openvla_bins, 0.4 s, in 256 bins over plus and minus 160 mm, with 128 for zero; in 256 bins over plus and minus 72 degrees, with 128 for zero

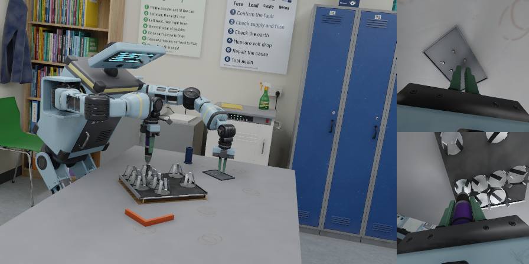R -224 78 1970, -10 97 20, 44 22 -87, 33. L 119 197 2233, -11 97 20, 99 14 -9, 10. Base. Camera 649, 11 -97 -20

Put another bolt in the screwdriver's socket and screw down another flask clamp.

131 102 122 128 128 128 0 127 135 135 128 129 128 23 128 128 128
